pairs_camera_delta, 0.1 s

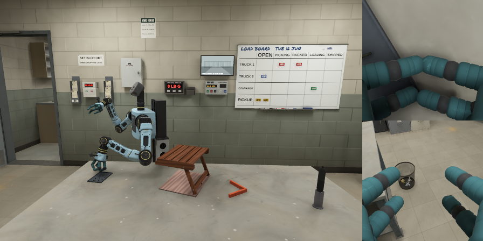R -808 -85 1942, -37 49 -79, -92 -7 38, 45, tips 18 -31 131, 19 31 131, -19 31 131, -19 -31 131. L -582 358 1479, -24 96 -12, -75 -11 65, 0, tips 19 6 109, 19 -6 109, -19 -12 110, -19 2 106. Base. Camera 625, 0 -98 -18

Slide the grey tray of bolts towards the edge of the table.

R: position x=-1 y=+0 z=+0 rotation rx=+0.0 ry=+0.0 rz=+0.0 grip=+1 thumb thumb_x=+0 thumb_y=+0 thumb_z=+0 index index_x=+0 index_y=+0 index_z=+0 middle middle_x=+0 middle_y=+0 middle_z=+0 ring ring_x=+0 ring_y=+0 ring_z=+0 | L: position x=-4 y=+2 z=+10 rotation rx=+0.2 ry=-0.6 rz=+0.3 thumb thumb_x=+0 thumb_y=-3 thumb_z=-2 index index_x=+0 index_y=+4 index_z=-2 middle middle_x=+0 middle_y=+9 middle_z=-4 ring ring_x=+0 ring_y=+0 ring_z=+0 | base forward=+0 left=+0 turn_left=+0.0
